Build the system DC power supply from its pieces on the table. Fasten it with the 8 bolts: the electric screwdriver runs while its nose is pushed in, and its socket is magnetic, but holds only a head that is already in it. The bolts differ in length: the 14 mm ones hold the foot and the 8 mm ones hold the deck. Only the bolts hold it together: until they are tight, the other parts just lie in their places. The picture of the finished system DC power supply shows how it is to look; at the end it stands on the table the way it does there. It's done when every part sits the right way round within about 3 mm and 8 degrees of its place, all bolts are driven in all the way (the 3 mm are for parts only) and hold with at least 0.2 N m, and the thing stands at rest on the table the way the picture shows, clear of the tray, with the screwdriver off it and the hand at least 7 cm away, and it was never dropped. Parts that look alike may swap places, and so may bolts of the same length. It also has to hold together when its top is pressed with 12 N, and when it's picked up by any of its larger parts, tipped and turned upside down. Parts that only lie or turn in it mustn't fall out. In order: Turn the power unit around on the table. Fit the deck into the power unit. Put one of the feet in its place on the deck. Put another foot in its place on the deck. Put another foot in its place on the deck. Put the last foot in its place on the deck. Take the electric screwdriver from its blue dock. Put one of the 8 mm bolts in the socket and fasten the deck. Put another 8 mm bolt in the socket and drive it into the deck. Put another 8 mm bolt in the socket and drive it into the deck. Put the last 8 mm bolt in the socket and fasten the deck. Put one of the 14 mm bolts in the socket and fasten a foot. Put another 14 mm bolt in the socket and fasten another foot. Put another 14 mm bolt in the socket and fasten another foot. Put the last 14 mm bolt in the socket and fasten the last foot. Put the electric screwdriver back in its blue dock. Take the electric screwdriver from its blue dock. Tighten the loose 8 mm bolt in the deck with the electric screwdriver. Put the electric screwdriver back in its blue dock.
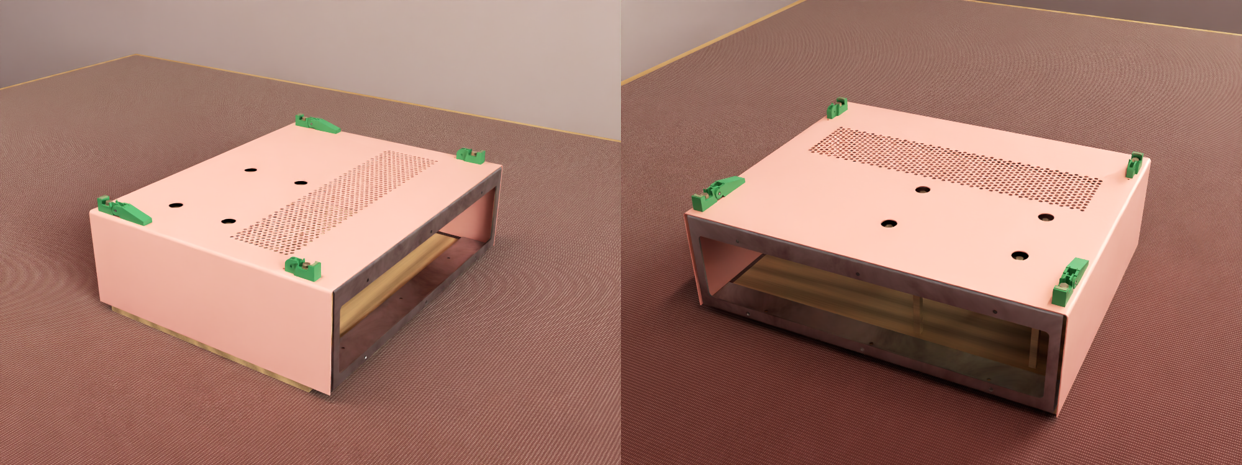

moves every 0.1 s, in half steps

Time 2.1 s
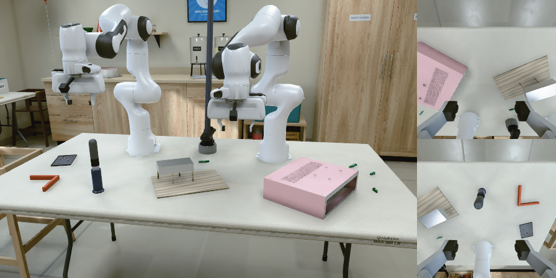C517 R378560572500600500402500518080e407487687 L526579538501600500402500518080e576491641

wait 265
R502502500500498500500 L498502502500502500500
R504504499502494500500 L495504505500504498500
R510508498502488500500 L490506510499510496500
R516512497503482497500 L481510518499518494500
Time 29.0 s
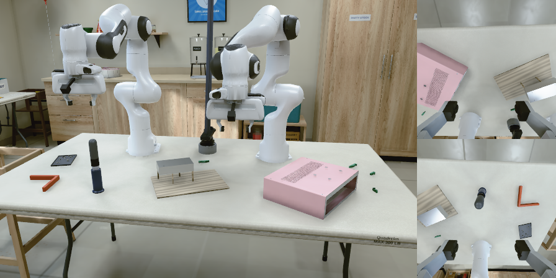C517 R379561572500600501401500513080e407487687 L525580539502600500402502522080e576491641

R524516497505474497500 L477514525499526494500
R528522496505468497500 L472516533498532492500
R532524497507464496500 L471516535498534490500
R530524498507464496500 L469516535500534490500
